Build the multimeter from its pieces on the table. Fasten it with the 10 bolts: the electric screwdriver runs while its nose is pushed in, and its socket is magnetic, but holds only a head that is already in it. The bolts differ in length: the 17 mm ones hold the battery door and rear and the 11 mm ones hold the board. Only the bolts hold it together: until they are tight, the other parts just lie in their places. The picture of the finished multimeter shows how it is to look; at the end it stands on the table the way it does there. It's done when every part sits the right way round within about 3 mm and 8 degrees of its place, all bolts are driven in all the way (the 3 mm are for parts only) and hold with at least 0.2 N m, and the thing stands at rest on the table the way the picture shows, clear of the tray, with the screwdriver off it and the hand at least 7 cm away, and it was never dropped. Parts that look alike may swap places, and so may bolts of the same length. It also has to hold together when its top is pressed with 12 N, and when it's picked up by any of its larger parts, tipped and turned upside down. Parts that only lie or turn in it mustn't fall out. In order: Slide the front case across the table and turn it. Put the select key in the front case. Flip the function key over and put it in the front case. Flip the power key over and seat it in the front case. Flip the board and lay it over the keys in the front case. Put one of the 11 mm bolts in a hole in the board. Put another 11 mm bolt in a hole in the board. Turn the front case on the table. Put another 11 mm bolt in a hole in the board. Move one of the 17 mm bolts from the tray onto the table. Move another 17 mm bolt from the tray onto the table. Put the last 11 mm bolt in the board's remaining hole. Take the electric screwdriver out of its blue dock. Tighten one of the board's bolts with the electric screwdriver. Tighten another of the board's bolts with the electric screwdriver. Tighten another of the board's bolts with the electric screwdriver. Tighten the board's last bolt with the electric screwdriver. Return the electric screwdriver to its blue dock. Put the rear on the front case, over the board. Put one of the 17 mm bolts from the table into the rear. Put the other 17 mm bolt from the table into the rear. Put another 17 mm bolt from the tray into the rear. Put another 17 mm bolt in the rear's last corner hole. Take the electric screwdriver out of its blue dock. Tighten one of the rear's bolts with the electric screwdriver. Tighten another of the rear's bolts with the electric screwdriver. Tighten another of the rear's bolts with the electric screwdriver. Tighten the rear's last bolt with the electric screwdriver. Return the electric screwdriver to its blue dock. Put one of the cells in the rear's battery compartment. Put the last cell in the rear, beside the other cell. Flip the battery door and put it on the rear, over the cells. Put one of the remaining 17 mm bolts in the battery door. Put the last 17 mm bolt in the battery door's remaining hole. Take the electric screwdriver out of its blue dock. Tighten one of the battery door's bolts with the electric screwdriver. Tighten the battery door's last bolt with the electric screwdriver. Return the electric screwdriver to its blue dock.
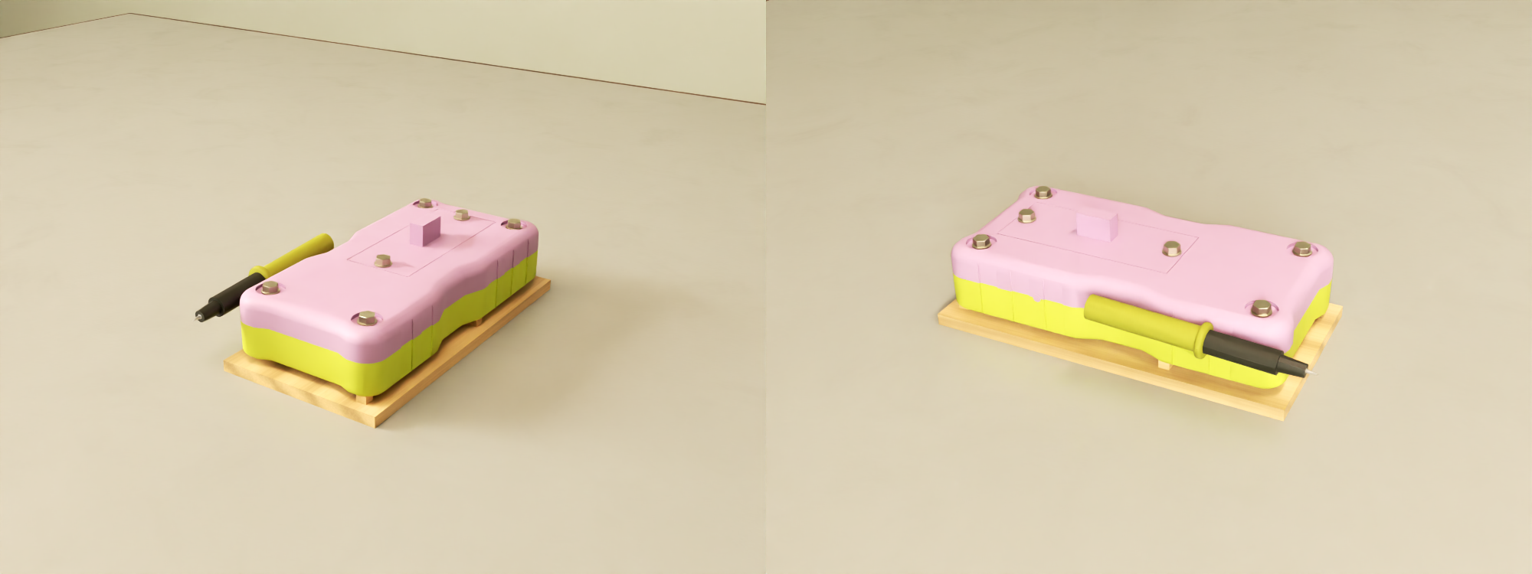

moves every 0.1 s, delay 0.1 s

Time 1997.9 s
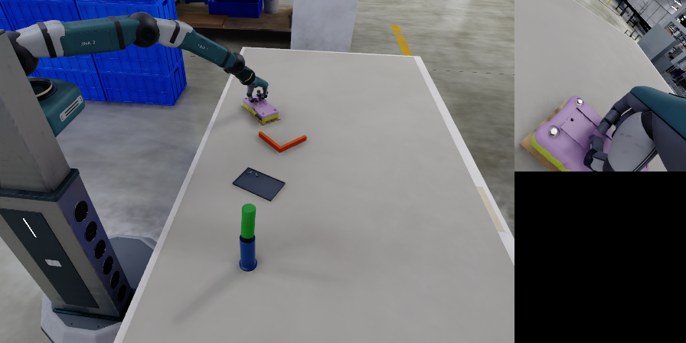C541 R502687577499600502585500552000t519535606i519554608m507544564e416591515

R502500501
hold
R501501500
Rt500504498
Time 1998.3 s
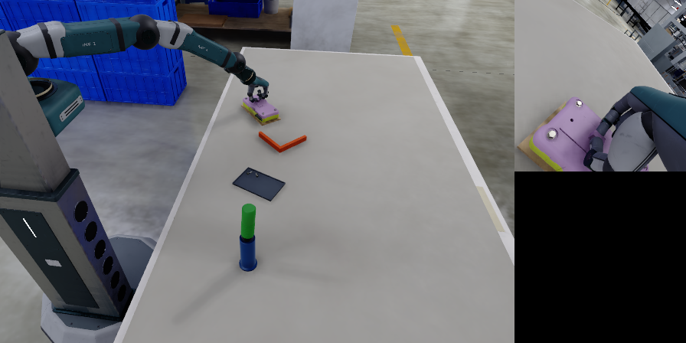C541 R503687577499600502585500552000t519534607i519553608m507544564e416592515

hold
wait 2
Rt500503499
R501500500t500501499i500499499
R501499500t500499500i500501500
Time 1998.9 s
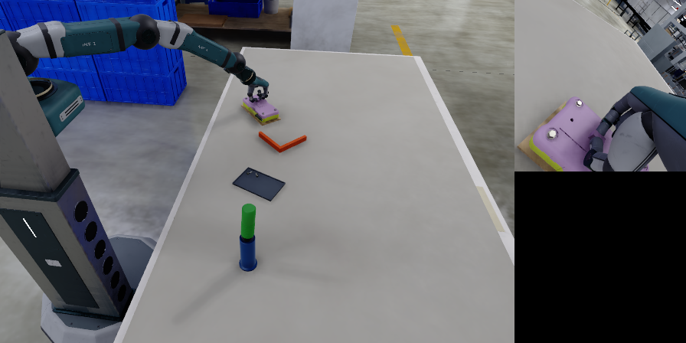C541 R503687577499600502585499552000t519534606i519553608m507544564e416592515

Rt500497500i500503500
Rt500495500i500505500
Rt499493501i499509500m500499504
Rt499496500i499507500m500500506
